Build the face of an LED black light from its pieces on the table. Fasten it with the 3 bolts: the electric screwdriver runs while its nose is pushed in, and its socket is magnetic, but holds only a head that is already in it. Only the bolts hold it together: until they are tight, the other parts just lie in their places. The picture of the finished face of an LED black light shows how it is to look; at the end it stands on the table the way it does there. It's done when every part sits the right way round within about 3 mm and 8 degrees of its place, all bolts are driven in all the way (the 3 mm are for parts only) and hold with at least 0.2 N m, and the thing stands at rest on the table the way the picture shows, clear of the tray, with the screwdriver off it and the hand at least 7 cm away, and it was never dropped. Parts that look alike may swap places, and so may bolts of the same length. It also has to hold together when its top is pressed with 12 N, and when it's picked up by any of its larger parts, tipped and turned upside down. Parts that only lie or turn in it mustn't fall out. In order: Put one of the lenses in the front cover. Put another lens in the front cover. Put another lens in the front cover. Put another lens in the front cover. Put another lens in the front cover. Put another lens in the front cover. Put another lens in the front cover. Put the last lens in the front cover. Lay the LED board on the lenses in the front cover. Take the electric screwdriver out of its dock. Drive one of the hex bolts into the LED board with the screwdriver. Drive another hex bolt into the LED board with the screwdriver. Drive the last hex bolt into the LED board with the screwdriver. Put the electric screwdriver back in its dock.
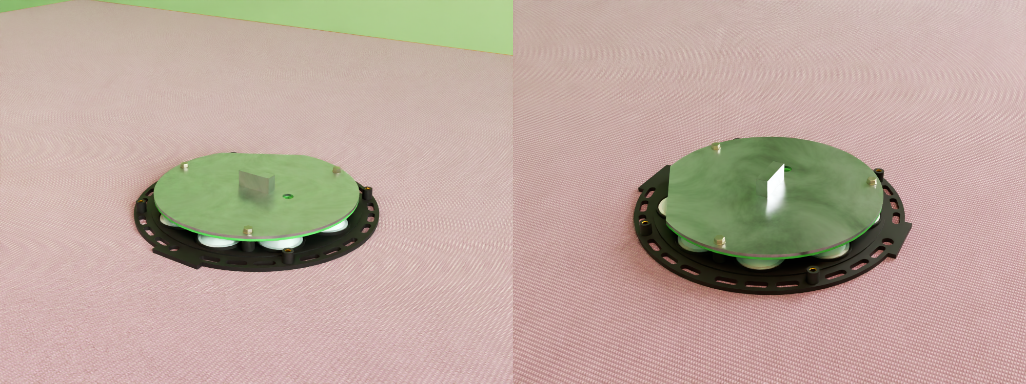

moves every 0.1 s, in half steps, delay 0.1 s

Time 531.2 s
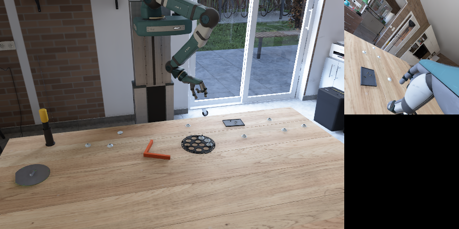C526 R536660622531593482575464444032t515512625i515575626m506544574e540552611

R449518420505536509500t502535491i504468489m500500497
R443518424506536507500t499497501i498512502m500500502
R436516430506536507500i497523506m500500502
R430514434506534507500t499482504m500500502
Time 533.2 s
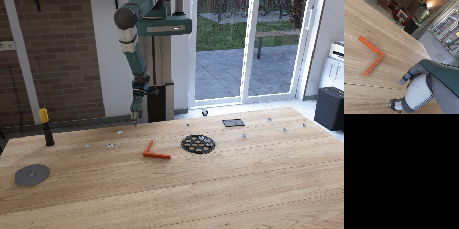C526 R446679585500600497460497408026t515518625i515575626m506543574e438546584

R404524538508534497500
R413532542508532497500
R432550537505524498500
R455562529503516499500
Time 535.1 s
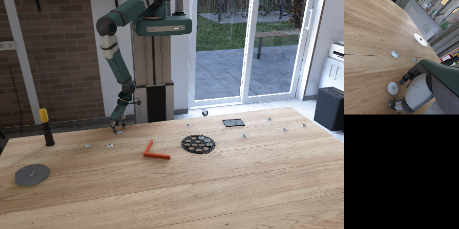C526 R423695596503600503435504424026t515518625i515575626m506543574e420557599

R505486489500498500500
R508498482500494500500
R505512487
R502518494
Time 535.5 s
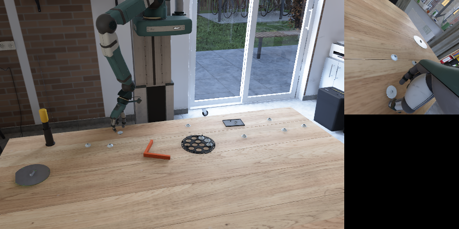C526 R424693594503600503437504423026t515518625i515575626m506543574e422555597

R501512498
hold
hold
hold
hold
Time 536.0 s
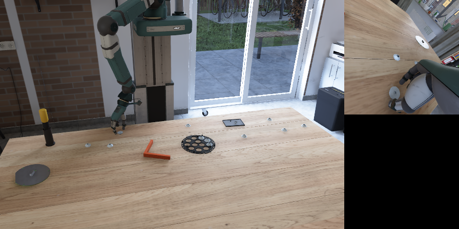C526 R424695593503600503437504422026t515518625i515575626m506543574e422557597

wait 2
R500504500
R499510502
R499514502499500502500
R500512500
R502508501
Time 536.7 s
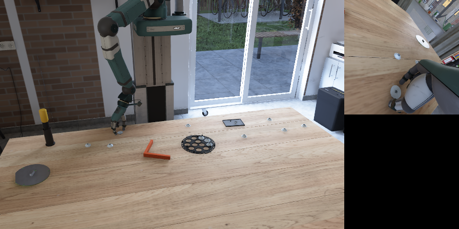C526 R424697593502600503437504422026t515518625i515575626m506543574e423559598

R502504501
hold
hold
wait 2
Rt500512500i500489500
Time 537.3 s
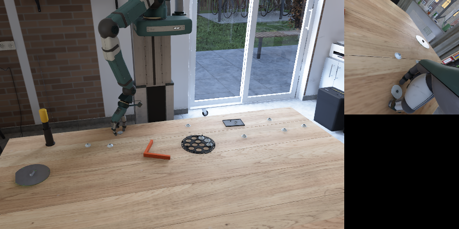C526 R424698593502600502437503422026t515518625i515575625m506543574e423560598

Rt500513500i500488500
Rt500513500i501487500
Rt500503499i501493499
Rt501506497i502491497m500500499
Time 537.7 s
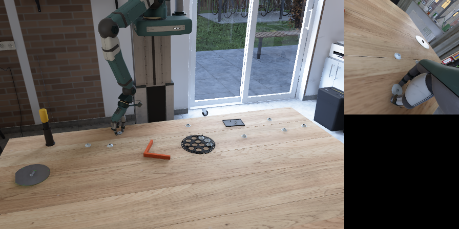C526 R424698593502600502437503422013t515528625i515569627m506543574e423560598

Rt501513496i502484495m500500497
Rt502518494i503481494
R500502500t501514496m500500497
Rt501510497i501492497m500500497
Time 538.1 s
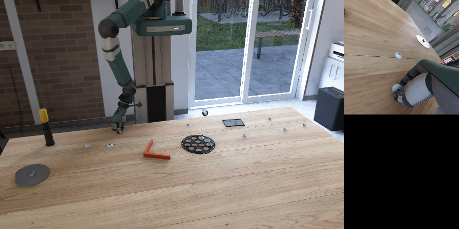C526 R424699594502600503437503422000t516538622i517556622m506543571e423560598

Rm500500497
Ri501491497m500500497
Rt501510496m500500497
Rt501511496i501491497m500500497
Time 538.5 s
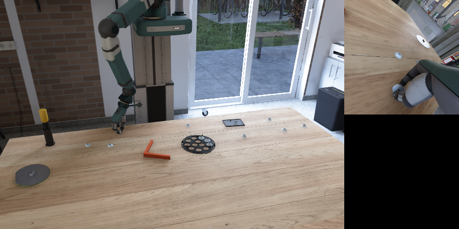C526 R424698594502600503437503422000t516538622i517555622m506544568e423560598

Ri501490497m500500497
Ri502490497m500500497
Rt501512496m500501498
Ri502489496
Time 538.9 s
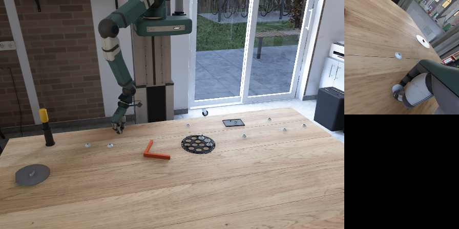C526 R424698593502600503437503422000t516538622i517555623m507544564e423560598

Rm500501499
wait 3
Rt502513496
hold
hold
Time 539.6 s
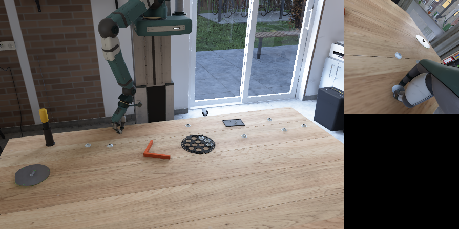C526 R424698593502600503437503422000t516538623i517555623m507545563e423560598

hold
hold
hold
R500502500497500501500
R501502503493500506500
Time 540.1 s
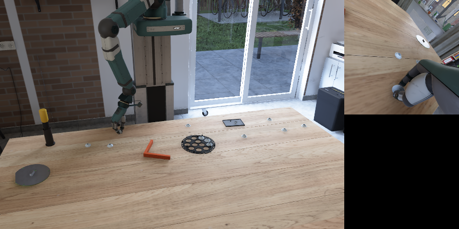C526 R424698593502600502437503422000t516538623i517555623m507545563e423560598

R501502503487500510500
R503500503481500514500
R504500506477500519500
R504500506474500520500t502514495i502488496
